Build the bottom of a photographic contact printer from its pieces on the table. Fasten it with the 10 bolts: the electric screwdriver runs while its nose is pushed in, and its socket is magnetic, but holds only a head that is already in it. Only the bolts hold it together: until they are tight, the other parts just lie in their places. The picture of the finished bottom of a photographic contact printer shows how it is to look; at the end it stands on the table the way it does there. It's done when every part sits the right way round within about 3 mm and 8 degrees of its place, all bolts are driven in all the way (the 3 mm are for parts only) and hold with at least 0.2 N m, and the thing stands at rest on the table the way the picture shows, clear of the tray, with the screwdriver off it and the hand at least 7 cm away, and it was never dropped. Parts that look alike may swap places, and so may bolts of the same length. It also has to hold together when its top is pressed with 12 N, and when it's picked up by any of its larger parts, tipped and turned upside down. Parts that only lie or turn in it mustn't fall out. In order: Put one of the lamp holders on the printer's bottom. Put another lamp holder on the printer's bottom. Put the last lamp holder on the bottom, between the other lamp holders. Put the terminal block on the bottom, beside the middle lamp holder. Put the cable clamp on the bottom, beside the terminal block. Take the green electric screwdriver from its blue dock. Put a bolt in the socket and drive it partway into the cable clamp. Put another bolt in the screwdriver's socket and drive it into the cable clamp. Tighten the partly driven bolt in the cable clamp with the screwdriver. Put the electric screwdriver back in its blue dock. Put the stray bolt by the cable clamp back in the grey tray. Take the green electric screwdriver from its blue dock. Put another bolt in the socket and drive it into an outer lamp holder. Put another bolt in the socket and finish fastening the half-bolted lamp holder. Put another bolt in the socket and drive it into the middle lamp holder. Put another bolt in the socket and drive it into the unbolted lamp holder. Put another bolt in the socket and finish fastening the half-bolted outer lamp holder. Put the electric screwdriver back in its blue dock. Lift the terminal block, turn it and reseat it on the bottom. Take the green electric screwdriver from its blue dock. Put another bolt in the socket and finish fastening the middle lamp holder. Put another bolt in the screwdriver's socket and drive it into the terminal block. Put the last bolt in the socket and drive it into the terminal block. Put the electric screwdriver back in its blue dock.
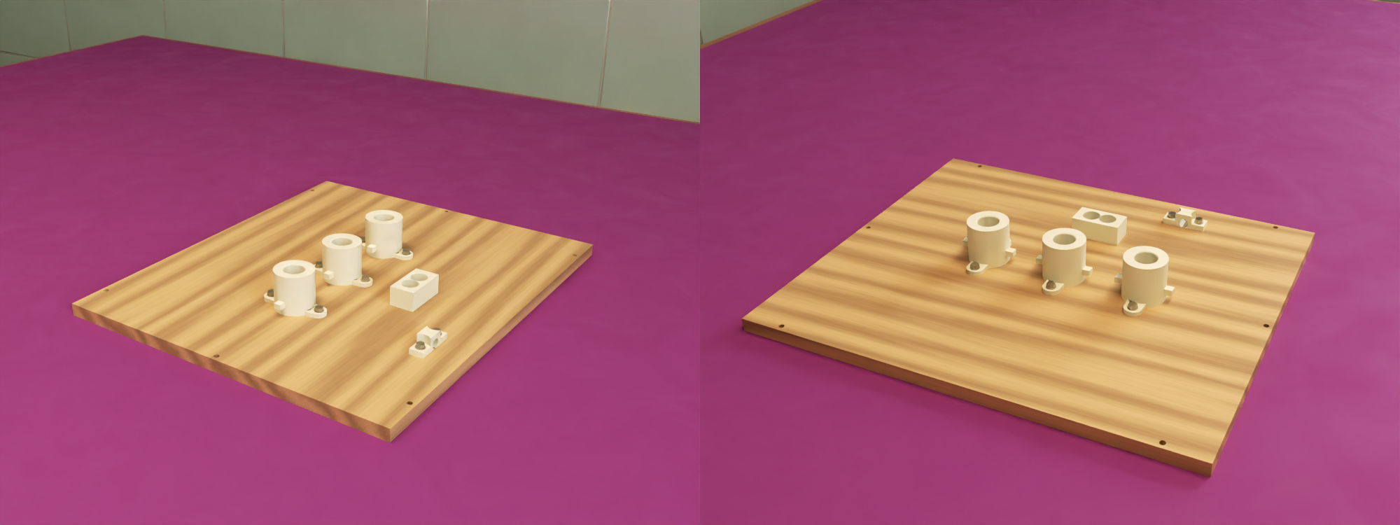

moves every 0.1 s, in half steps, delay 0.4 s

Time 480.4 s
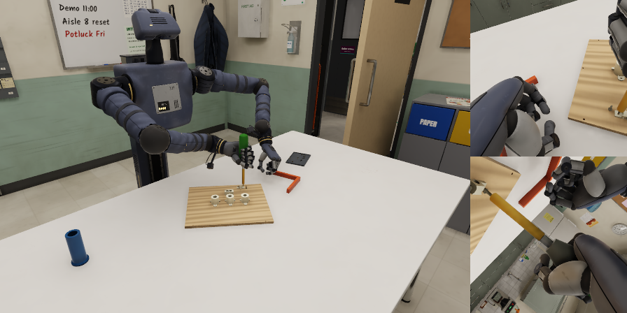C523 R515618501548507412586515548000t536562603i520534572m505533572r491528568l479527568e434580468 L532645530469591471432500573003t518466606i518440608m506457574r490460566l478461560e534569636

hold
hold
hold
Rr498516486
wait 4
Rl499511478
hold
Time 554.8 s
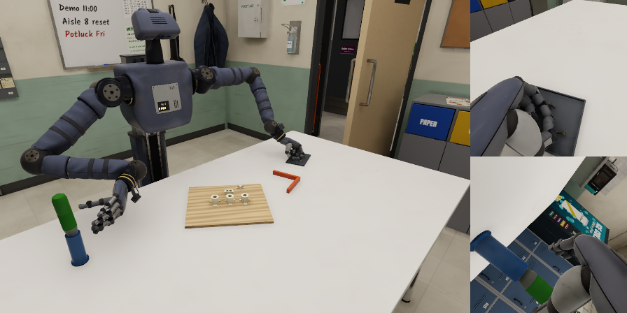C523 R392623425424509435565516426096t515488623i521604625m504606625r488607621l471604602e336597468 L579655586511585449402500479000t518460606i519446607m507456566r490458560l478460554e524557654

Lt500502500i500498500
Lt500503500i500497500
Lt500504500i499496500
Li499496500m500500503r500500502l500500502
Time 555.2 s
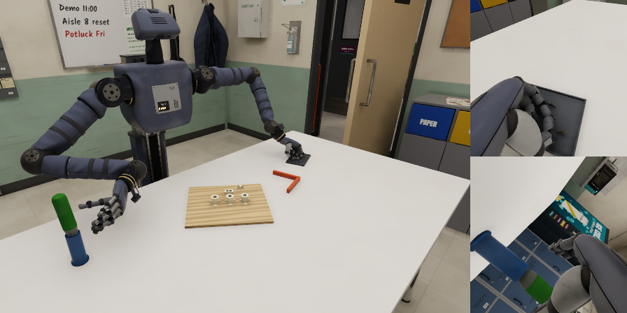C523 R392623425424509435565516426096t515488623i521604625m504606625r488607621l471604602e336597468 L579655586511585449402500479000t518460606i519446608m507456566r490458560l478460554e524557654

Lt500503500m500500502r500502503l500502503
Lm500500502r500502503
Lm500500502r500501503l501501503
hold
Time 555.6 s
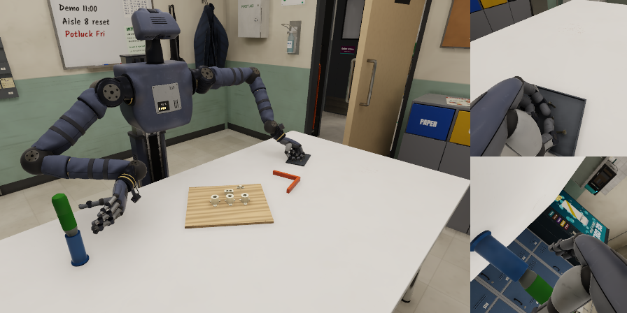C523 R392623425424509435565516426096t515488623i521604625m504606625r488607621l471604602e336597468 L579655586511585449402500479000t518464606i518442607m507456566r490458560l478460554e524557654

L498496501m500500502r500500502
L500488500m500500502r500500502l500500501
L501476502506498499500m500500502
L500466504515498499500m500500502
L499458507530498500500m500500502
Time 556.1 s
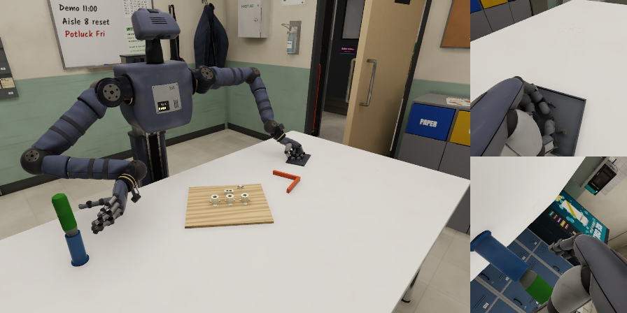C523 R392623425424509435565516426096t515488623i521604625m504606625r488607621l471604602e336597468 L579655586511585449402500479003t518466606i518440608m507456570r490460564l479461558e524557654

L497456511544498502500
L495464512545498504500m500500502
L496478509536498504500
L498488505522498502500
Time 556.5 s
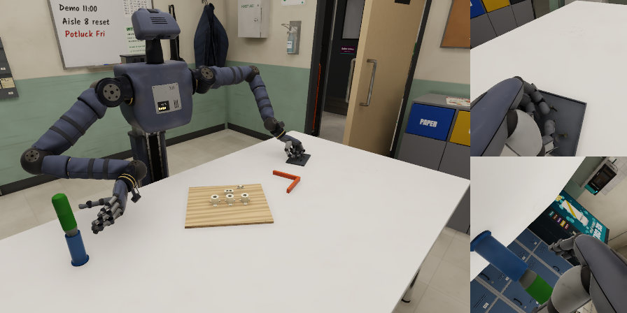C523 R392623425424509435565516426096t515488623i521604625m504606625r488607621l471604602e336597468 L579651586512588454403502478003t518466606i518440608m507456572r490460566l479461559e523554655

L499496503510500502500
hold
hold
hold
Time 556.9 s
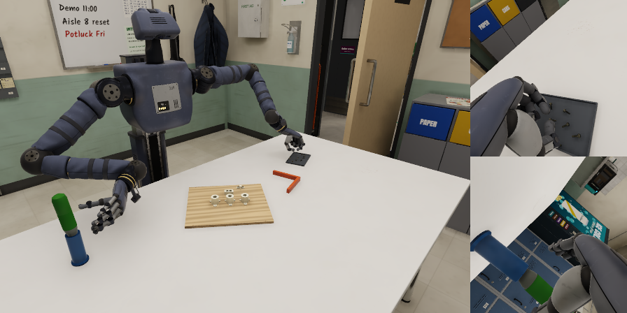C523 R392623424424509435565516426096t515488623i521604625m504606625r488607621l471604602e336597468 L578643590511598481403507477003t518466606i518440608m507456574r490460566l479461559e523553655

hold
hold
hold
hold
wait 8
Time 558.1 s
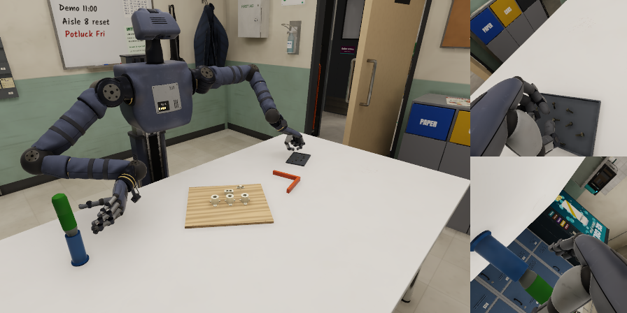C523 R392623425424509435565516426096t515488623i521604625m504606625r488607621l471604602e336597468 L578643590510598485403507477003t518466606i518440608m507456575r490460566l479461559e523553655

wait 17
Re496520518
Re493538539
Re493548551
R500500500e497550556
Re500552561
Re505552565
Re510554571
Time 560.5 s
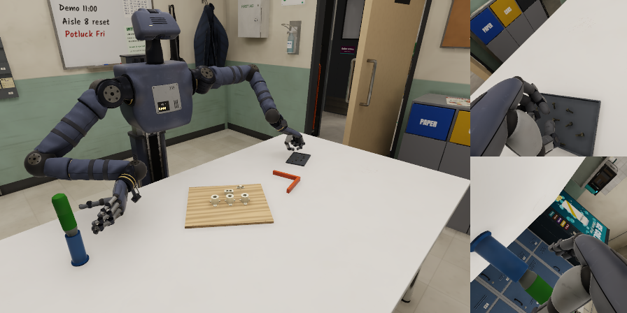C523 R393623424424510435565516426096t515488623i521604625m504606625r488607621l471604602e335601472 L578643590510598485403507477003t518466606i518440608m507456575r490460566l479461559e523554655

Re516554575
Re523550578
Re530548579
Re538546582
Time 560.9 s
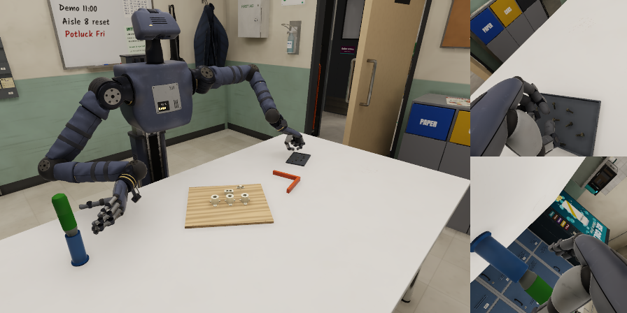C523 R393623424424510436565516426096t515488623i521604625m504606625r488607621l471604602e336612485 L578643590510598485403507477003t518466606i518440608m507456575r490460566l479461559e523553655

Re545542583
Re537528562
hold
hold
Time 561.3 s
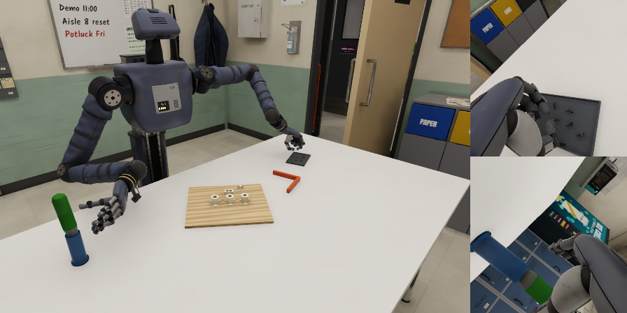C523 R393623424424510436565516426096t515488623i521604625m504606625r488607621l471604602e341623501 L578643590510598485403507477003t518466606i518440608m507456575r490460566l479461559e523553655

hold
hold
hold
hold
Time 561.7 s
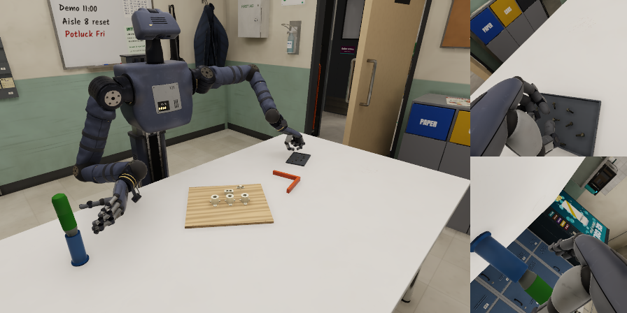C523 R393623425424509435565516426096t515488623i521604625m504606625r488607621l471604602e348629513 L578643590510598485403507477003t518466606i518440608m507456575r490460566l479461559e523553655

R498500501
R496500505500494500500
R491500509497484499500
R486500516496472497500
R480502522495462496500
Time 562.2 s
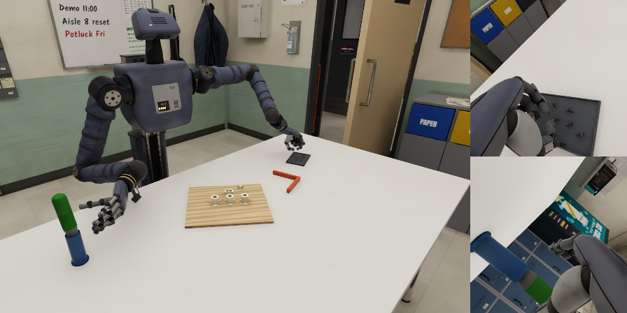C523 R393623425424509435565516426096t515488623i521604625m504606625r488607621l471604602e348629513 L578643590510598485403507477003t518466606i518440608m507456575r490460566l479461559e523553655

R472502528494450492500
R469502532494442492500
R475502529494444492500
R478502523495452494500
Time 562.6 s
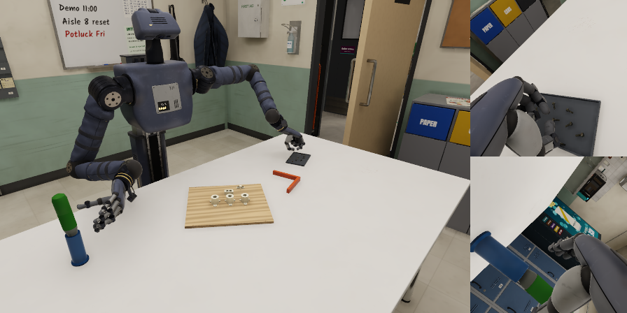C523 R391623426432509427573514433096t515488623i521604625m504606625r488607621l471604602e339625516 L578643590510598485403507477003t518466606i518440608m507456575r490460566l479461559e523553655

R483504515495466496500
R490504512497476499500
R494504505
R496502502500496500500
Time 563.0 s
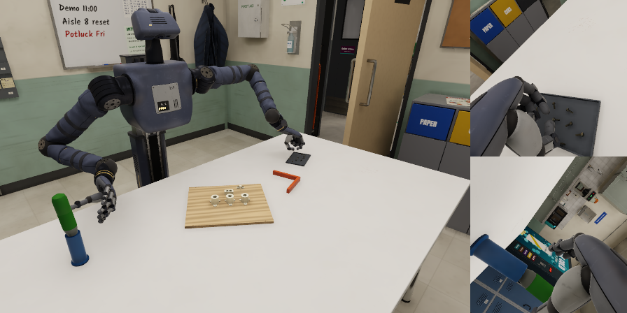C523 R387623431465508407594507466096t515488623i521604625m504606625r488607621l471604602e313603524 L578643590510598485403507477003t518466606i518440608m507456575r490460566l479461559e523553655

hold
hold
hold
hold
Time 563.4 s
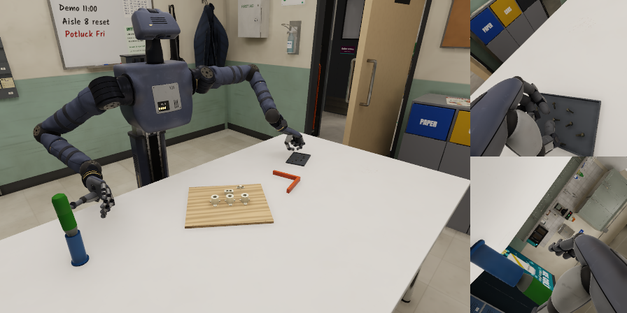C523 R385624434484507402599505484096t515488623i521604625m504606625r488607621l471604602e308595531 L578643590510598485403507477003t518466606i518440608m507456575r490460566l479461559e523553655

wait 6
R499500494
R497500486
R495500473
R492500459
R491500444e497500452
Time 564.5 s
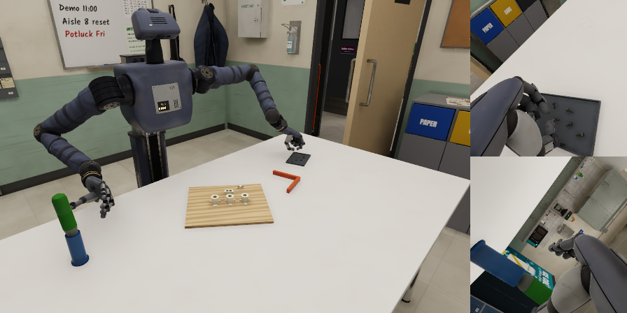C523 R385624434484507401599504484096t515488623i521604625m504606625r488607621l471604602e308595531 L578643590510598485403507477003t518466606i518440608m507456575r490460566l479461559e523553655

R490502433
R489502431
R491500435502502499500
R493498438
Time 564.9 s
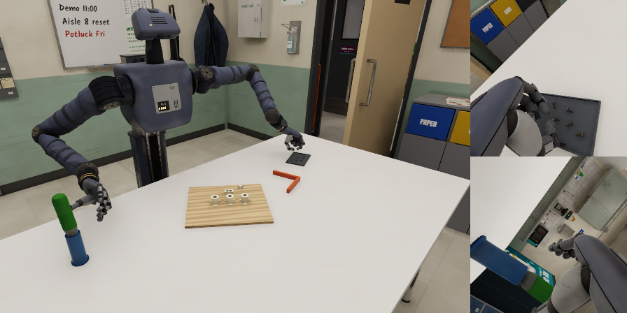C523 R384624428484507401599505485096t515488623i521604625m504606625r488607621l471604602e308596527 L578643590510598485403507477003t518466606i518440608m507456575r490460566l479461559e523553655

R492498446500500500500e506498459
R493498456
R492498468
R496500479
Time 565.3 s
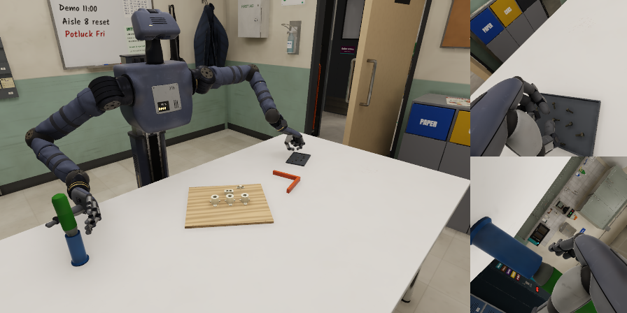C523 R382624414484507402599504484096t515488623i521604625m504606625r488607621l471604602e308596516 L578643590510598485403507477003t518466606i518440608m507456575r490460566l479461559e523554655

R498502488
R499502494
hold
hold
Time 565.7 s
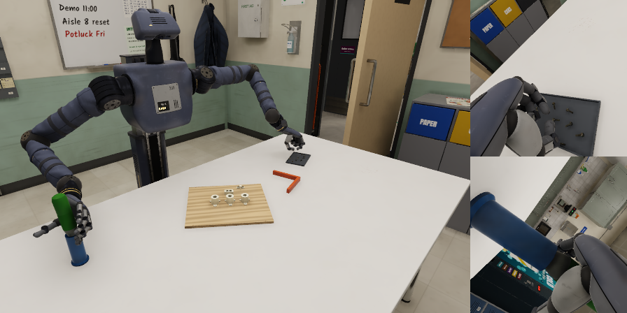C523 R380624404484507402599504484096t515488623i521604625m504606625r488607621l471604602e309596509 L578643590510598485403507477003t518466606i518440608m507456575r490460566l479461559e523553655

hold
hold
hold
Rt501505502i500490502m500497500
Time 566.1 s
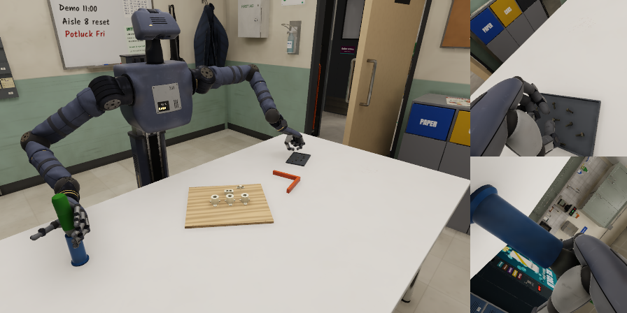C523 R380624403484507402599504484096t515488623i521604625m504606625r488607621l471604602e310597508 L578643590510598485403507477003t518466606i518440608m507456575r490460566l479461559e523553655

Rt507519504i500457497m501477498r500485502l501496502
Rt514555496i499438470m501441475r501448490l502473507
Rt514562486i499454443m501442452r502433461l506440492
Rt511552477i499485446m499465445r502453439l506438461
Rt506525485i500501473m500490469r502483454l507466449
Rt503511490i500503486m501499486l501494464
Rt499505495i501506484m501500487r500502485l499503480
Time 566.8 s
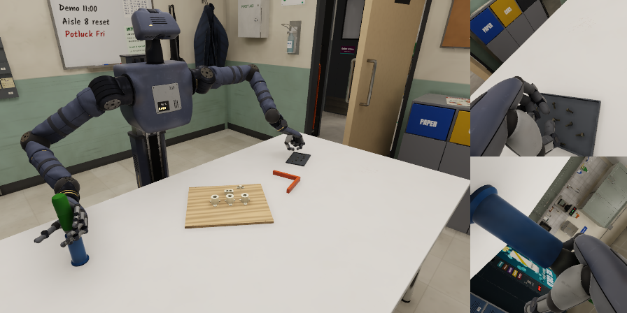C523 R380624403484507402599504484039t523511627i521557619m506575620r488584622l472595606e310597508 L578643590510598485403507477003t518466606i518440608m507456575r490460566l479461559e523554655

Rt500509492i501508485m501501486r500503484l499504479
Rt498506495i501507483m501501485r500504483l500506478
Rt501506495i500509484m500502484r500505482l499509478
Rt500506496i500509482m500503483r500506481
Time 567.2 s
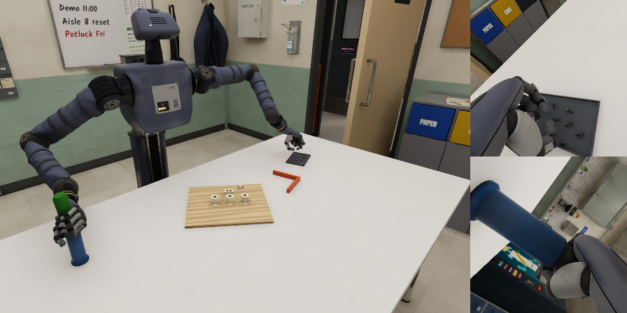C523 R380624401484507402599505484000t534558608i520538577m505539578r490534575l478534573e310596508 L578643590510598485403507477003t518466606i518440608m507456575r490460566l479461559e523553655

Rt501507496m500504481r499510479l499509478
Rt500507496i500509481r499510480
Rt500507496m501505480r499510480l499509477
Rt499508495m501505479r500510478
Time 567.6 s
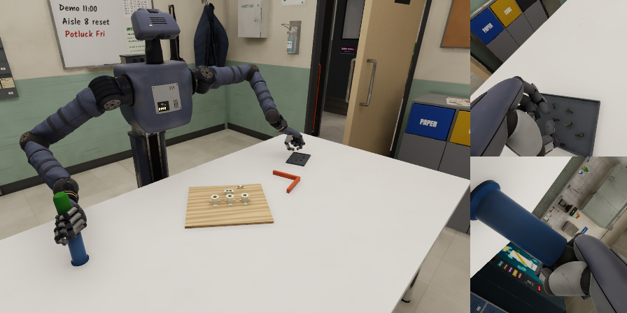C523 R380624401484507402599505484000t534561603i521537576m505538577r490533573l478532572e310596508 L578643590510598485403507477003t518466606i518440608m507456575r490460566l479461559e523553655

Rt499508495r500510479l500509475
Rt498509495i499509481m500505479r500510477l499510476
Rm500505478r499510478l499510475
Rr499510476
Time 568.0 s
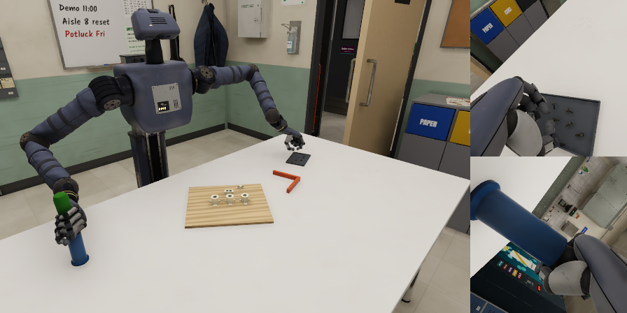C523 R380624401484506402599505484000t535563603i521537575m505537576r490533573l478532571e310596508 L578643590510598485403507477003t518466606i518440608m507456575r490460566l479461559e523553655

Rt498509494i500510480m500505478r499510477l499510474
Rm500505477
Rr499511476
Ri501510480m500505476
